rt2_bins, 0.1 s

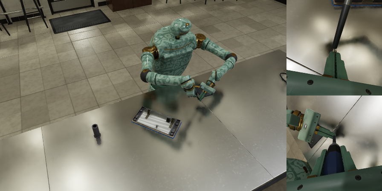R 614 -115 180, -15 55 -82, 78 -45 -44, 30. L 584 -26 58, 18 -67 -73, -96 -27 1, 2. Base. Camera 1472 -873 1192, -67 29 -68, 41 91 -2

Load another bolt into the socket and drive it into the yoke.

0 128 128 128 128 128 128 255 128 128 128 128 128 128 255 128 128 128
